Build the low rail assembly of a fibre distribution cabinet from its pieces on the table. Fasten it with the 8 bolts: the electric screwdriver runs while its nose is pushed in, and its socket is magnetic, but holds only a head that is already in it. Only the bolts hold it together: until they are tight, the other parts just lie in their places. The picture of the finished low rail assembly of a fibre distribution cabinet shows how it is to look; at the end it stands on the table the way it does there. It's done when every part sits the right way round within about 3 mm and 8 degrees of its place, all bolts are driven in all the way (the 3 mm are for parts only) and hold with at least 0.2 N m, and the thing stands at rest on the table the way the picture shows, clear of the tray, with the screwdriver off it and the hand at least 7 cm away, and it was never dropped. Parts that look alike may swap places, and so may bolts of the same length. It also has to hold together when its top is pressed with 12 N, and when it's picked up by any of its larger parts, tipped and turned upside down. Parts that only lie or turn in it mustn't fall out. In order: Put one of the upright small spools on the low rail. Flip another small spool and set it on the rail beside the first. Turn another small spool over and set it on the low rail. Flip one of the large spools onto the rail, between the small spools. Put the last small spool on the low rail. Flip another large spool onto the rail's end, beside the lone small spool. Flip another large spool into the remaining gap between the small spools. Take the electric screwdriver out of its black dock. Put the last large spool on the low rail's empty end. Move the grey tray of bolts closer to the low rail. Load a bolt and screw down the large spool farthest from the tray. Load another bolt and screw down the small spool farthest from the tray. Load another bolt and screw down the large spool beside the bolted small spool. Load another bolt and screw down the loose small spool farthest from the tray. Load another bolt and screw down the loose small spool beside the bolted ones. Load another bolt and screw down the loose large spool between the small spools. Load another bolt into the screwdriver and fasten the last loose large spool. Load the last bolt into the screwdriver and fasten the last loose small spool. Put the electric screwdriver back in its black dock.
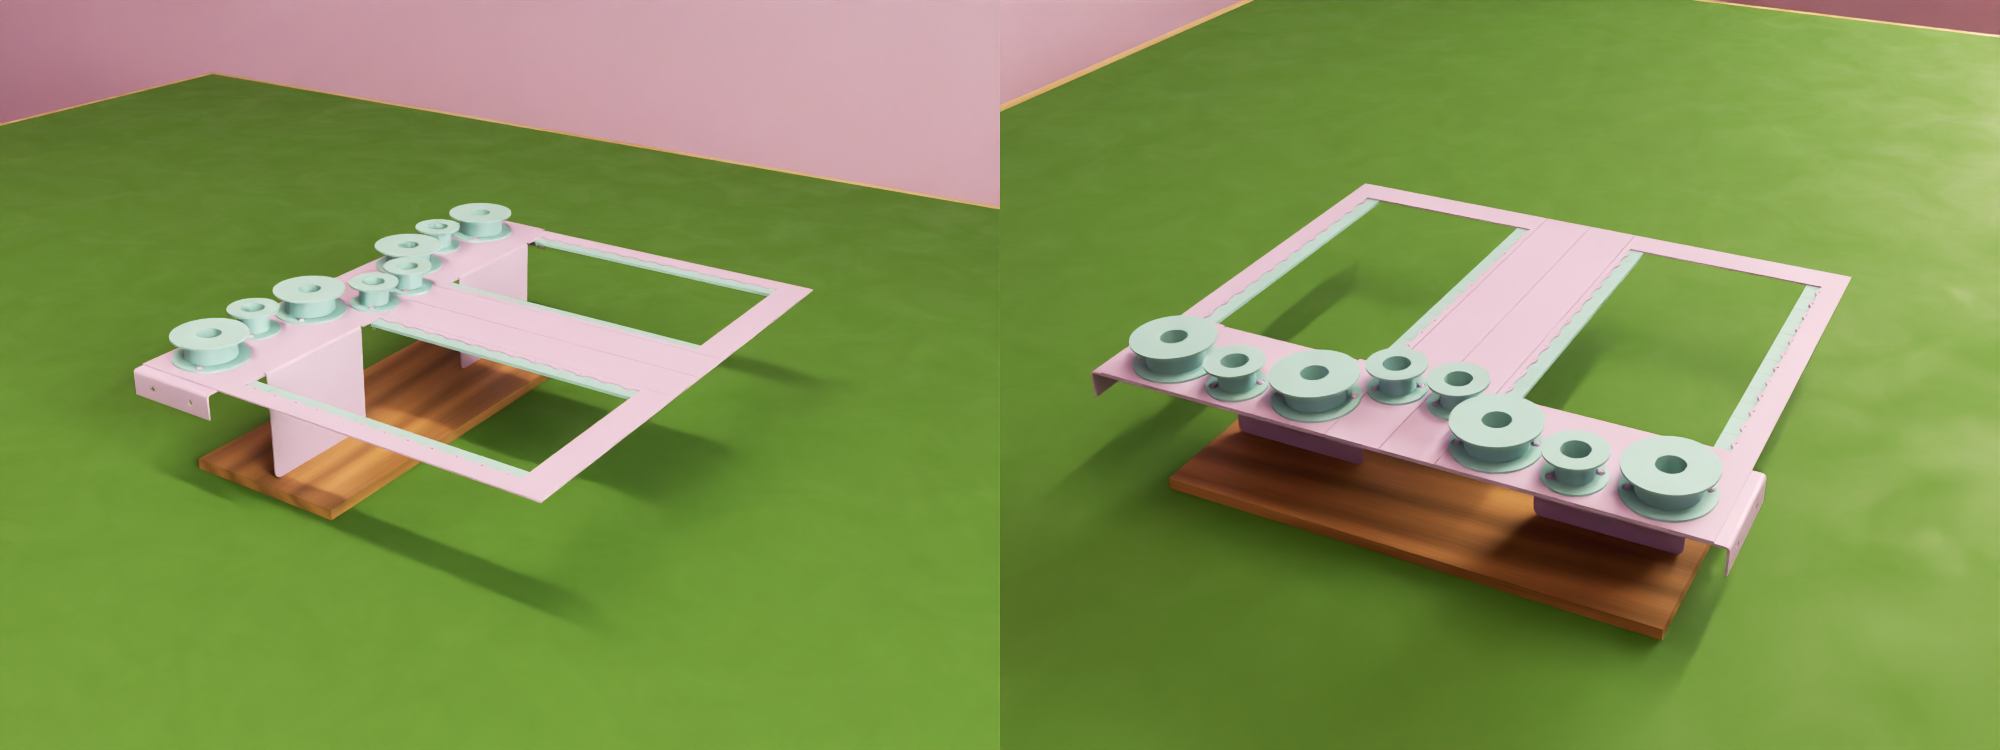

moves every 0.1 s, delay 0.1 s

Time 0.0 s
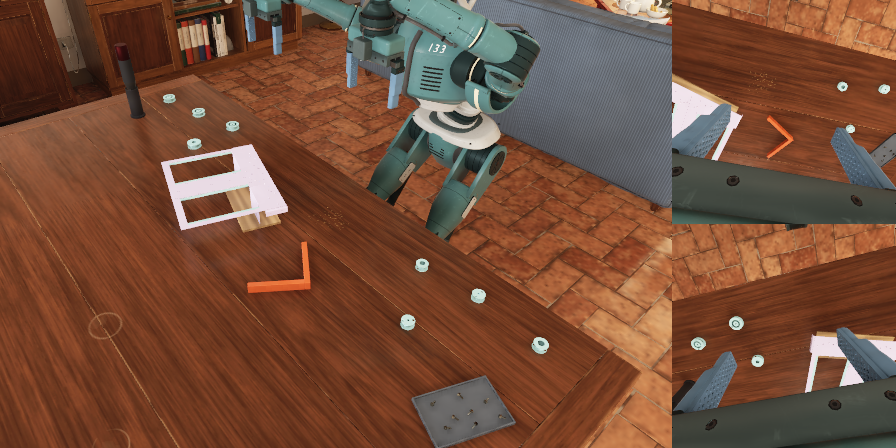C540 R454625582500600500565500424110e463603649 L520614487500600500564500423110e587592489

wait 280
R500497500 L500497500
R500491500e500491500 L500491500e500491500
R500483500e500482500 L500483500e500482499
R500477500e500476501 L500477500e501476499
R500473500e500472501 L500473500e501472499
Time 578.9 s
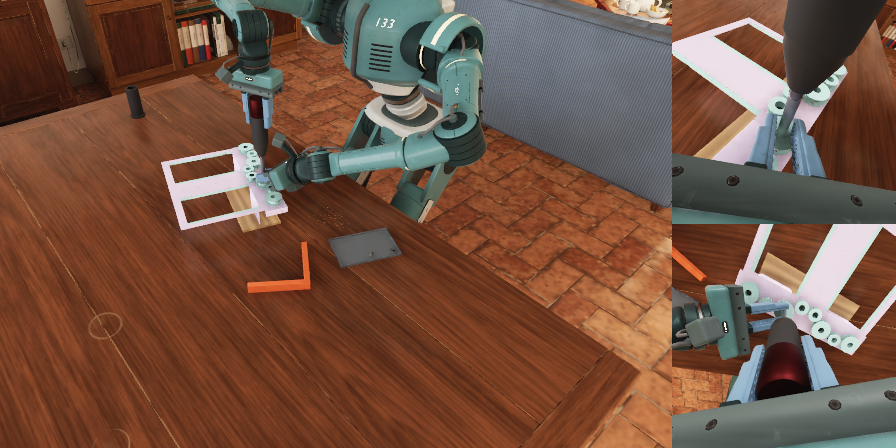C540 R458641506500600500410500545038e435586577 L457676507433549556564500577017e559619456

R499504499
hold
hold
R500504500
hold
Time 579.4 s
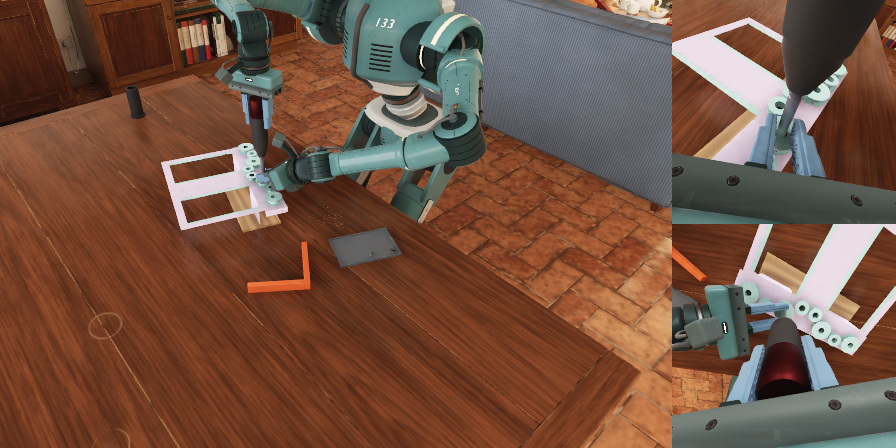C540 R457641506500600500411500545038e435586577 L457676507433549556564500577017e559619456

hold
hold
R500504499
hold
R500505500
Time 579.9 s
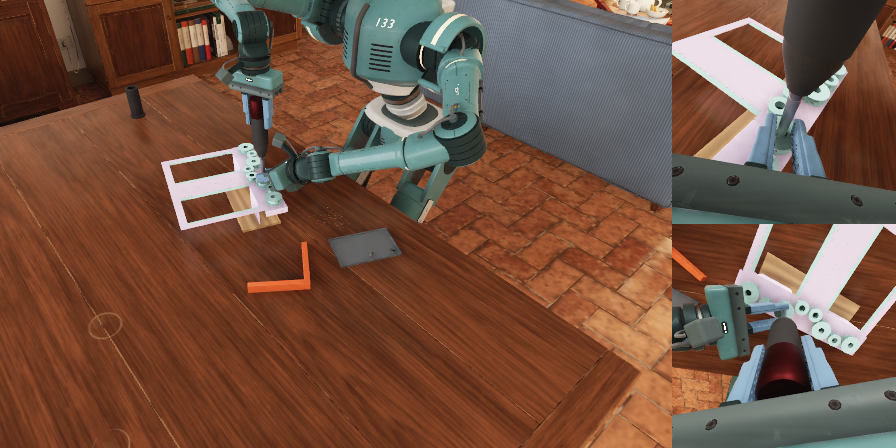C540 R458642506500600500410500545038e435587577 L457676507433549556564500577017e559619456

R499504500
hold
R499504499
hold
R500505500
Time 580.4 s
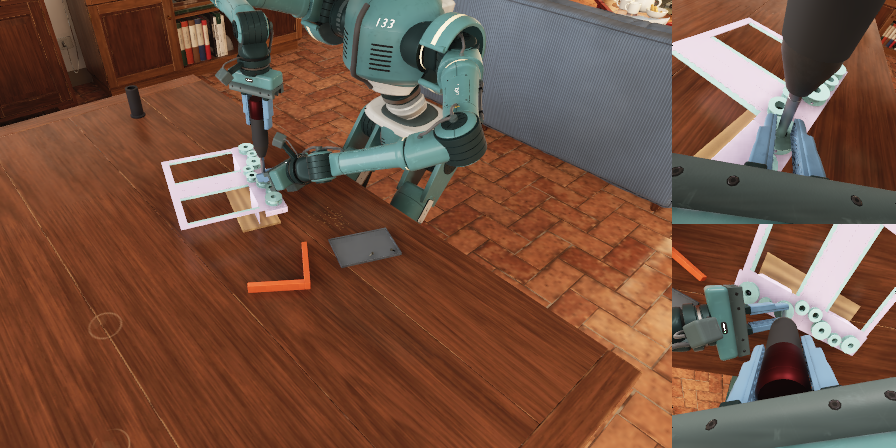C540 R457642506500600500410500545038e434587577 L457676507433549556564500577017e559619456

hold
hold
hold
hold
hold
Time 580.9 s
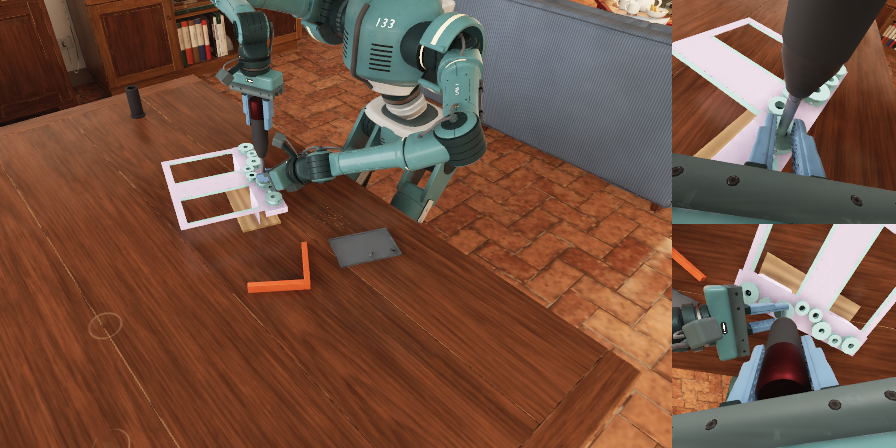C540 R458642506500600500411500545038e434587577 L457676507433549556564500577017e559619456

hold
hold
R500505499
hold
hold
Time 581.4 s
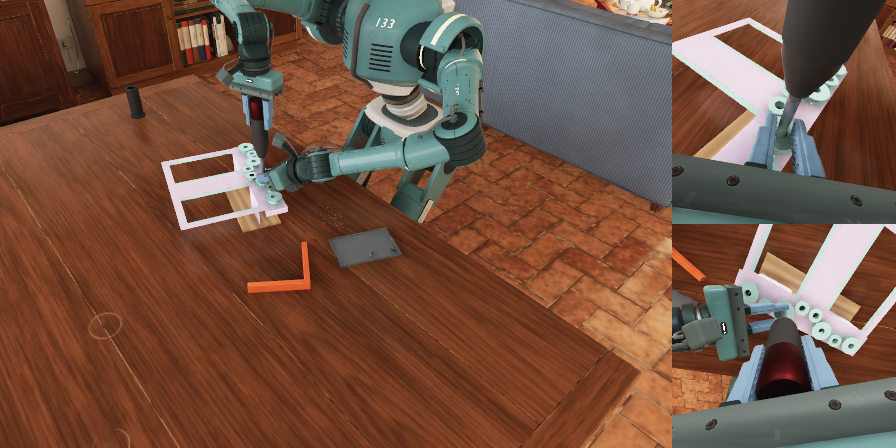C540 R458642506500600500411500545038e434587577 L457676507433549556564500577017e559619456

hold
hold
hold
hold
hold
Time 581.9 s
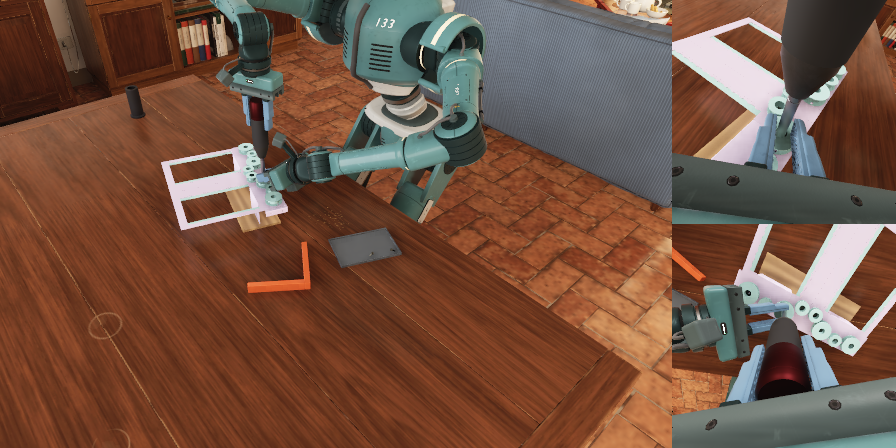C540 R458642506500600500411500545038e435587577 L457676507433549556564500577017e559619456

hold
hold
R499505500
hold
hold
